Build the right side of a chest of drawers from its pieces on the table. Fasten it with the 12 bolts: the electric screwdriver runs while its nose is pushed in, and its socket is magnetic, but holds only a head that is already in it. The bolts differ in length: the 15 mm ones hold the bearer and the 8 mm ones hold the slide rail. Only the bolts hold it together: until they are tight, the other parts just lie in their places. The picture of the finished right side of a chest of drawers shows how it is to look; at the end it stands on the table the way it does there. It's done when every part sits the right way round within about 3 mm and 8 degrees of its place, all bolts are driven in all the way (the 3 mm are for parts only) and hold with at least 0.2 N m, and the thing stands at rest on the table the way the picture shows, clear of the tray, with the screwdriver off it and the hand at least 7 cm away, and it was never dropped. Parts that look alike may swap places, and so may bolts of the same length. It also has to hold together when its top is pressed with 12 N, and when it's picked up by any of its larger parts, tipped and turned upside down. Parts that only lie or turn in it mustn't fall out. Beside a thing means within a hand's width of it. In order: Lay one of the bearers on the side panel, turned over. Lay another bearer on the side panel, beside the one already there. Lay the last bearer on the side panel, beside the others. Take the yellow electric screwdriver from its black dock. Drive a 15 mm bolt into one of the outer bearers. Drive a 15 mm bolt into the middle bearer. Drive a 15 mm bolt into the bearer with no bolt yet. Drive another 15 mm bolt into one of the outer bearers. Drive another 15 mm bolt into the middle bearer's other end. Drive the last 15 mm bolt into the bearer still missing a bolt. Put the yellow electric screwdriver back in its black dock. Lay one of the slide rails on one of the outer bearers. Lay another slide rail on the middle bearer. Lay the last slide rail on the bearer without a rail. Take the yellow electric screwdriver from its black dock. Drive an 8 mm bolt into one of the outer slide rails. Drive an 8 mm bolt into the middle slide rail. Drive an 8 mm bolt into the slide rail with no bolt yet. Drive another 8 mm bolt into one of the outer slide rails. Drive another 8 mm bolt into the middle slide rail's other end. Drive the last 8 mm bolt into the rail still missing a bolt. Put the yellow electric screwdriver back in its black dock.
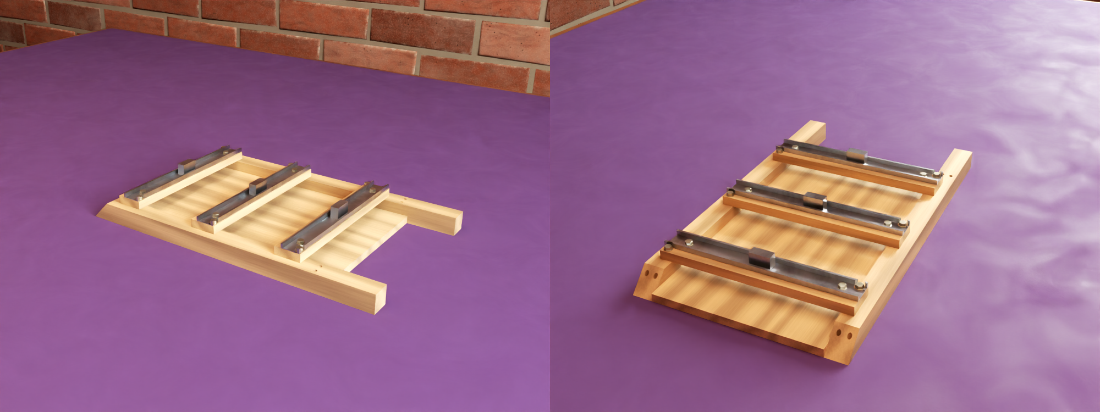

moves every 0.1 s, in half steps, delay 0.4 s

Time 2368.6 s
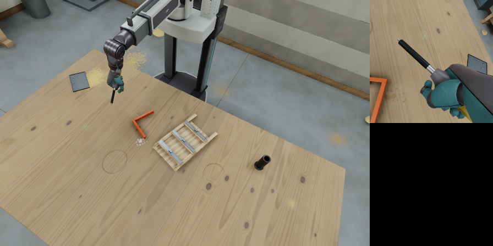C557 R442698426541591508411542481000t536564603i519531574m505529574r492526568l480528567e455640454

R587490447504444538500
R589494447504446538500t498503498
R587494443504444536500
R581494443504444536500r500501492
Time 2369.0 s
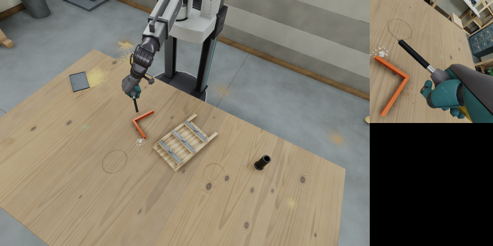C557 R459697415506597523417518447000t536564603i519531574m505529574r491526568l480528567e481641446

R579492445504444538500
R579494449504446538500t498502499
R579496451502444536500
R579496451502444536500
